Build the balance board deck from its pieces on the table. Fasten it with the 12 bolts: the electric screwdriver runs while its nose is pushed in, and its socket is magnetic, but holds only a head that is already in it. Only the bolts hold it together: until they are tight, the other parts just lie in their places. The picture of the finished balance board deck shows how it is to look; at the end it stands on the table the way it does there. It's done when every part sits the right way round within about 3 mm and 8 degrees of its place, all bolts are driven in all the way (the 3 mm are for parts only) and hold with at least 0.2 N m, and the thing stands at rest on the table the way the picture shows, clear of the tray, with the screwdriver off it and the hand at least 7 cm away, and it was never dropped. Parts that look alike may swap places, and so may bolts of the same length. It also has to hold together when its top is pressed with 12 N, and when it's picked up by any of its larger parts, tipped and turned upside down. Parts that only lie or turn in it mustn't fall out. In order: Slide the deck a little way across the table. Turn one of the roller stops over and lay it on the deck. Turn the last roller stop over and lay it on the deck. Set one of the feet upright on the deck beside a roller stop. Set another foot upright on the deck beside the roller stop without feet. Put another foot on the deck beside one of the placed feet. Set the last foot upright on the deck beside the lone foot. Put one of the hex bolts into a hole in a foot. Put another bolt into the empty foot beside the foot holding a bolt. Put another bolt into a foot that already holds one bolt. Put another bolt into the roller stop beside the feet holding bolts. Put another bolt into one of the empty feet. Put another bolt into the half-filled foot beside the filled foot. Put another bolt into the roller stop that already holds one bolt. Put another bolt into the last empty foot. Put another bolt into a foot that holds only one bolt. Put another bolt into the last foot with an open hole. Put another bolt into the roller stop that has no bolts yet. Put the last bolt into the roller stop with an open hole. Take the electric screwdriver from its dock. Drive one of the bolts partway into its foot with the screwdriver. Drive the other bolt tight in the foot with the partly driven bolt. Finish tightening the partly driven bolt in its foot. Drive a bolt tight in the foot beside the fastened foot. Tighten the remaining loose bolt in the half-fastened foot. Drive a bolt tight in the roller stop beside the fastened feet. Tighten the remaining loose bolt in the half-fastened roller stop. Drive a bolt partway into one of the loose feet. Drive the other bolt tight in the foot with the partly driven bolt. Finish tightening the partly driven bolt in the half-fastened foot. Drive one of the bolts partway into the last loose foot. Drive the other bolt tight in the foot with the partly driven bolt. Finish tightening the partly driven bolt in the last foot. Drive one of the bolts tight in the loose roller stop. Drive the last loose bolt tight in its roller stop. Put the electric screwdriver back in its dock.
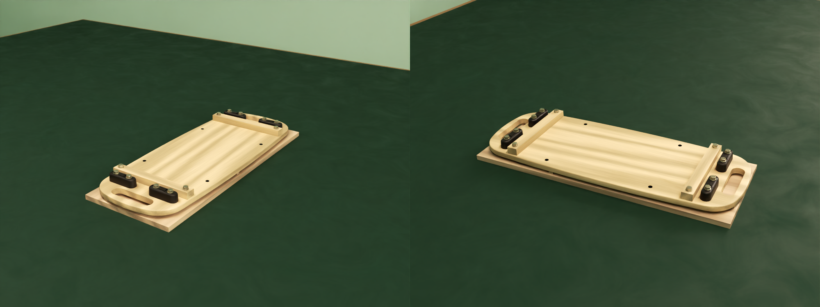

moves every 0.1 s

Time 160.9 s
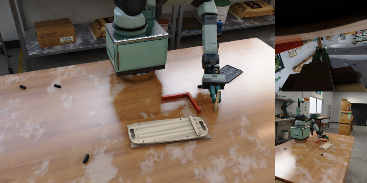C537 R586681480495526403600500495012e580603588

R500497500
R499494500
R499490498501500500500
R497486495503500501500
